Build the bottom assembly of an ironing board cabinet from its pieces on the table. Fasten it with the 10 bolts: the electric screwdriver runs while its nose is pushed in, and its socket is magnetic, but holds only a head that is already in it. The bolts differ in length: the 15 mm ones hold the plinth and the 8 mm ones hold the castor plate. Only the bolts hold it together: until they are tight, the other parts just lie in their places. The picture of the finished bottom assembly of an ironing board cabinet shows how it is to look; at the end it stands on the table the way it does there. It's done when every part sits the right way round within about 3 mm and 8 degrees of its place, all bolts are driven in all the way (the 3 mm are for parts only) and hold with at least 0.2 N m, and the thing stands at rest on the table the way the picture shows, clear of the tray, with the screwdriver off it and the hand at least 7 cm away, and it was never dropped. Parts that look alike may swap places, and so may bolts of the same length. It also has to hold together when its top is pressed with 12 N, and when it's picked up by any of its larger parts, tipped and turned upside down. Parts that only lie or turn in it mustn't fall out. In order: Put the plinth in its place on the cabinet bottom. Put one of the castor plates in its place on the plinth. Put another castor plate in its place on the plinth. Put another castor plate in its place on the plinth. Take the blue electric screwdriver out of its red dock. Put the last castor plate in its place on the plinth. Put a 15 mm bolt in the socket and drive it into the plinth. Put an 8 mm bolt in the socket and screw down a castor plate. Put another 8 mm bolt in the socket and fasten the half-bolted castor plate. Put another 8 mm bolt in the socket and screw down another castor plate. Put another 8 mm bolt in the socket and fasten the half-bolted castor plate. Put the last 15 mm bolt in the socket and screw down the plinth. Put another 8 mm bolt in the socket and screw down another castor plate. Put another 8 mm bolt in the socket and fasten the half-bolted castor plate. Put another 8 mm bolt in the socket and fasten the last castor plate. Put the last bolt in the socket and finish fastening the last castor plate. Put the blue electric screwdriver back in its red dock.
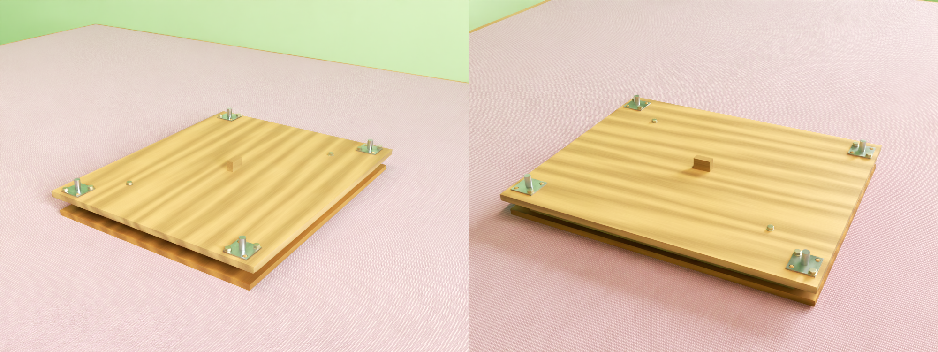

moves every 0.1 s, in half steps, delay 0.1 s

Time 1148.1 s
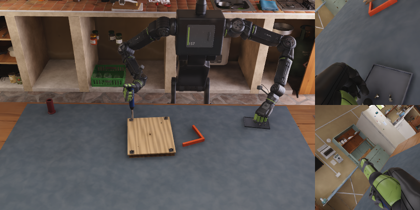C534 R473740621533505406407487467000t565595580i522544570m505543572r489540573l471544571e454728742 L655794634494600501571504570000t518463606i518442608m506457574r490460566l479460560e699699702

R498474501
R501468502
R501474502
R501482502
hold
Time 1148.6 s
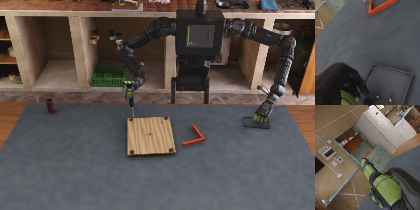C534 R473735621533503406406487467000t565595580i522544570m505543572r489540573l471544571e452725741 L655794634494600501571504570000t518463606i518442608m506457574r490460566l479460560e699699702

hold
R499496503
hold
hold
R500498500
hold
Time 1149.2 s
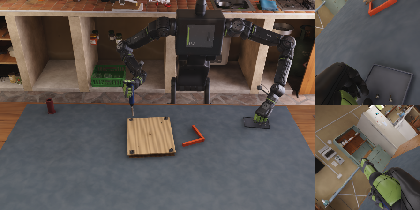C534 R473734621533503406406487467000t565595580i522544570m505543572r489540573l471544571e452725741 L655794634494600501571504570000t518463606i518442608m506457574r490460566l479460560e699699702

hold
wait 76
L499498503
L496500505500502500500
L494502509
L489504509
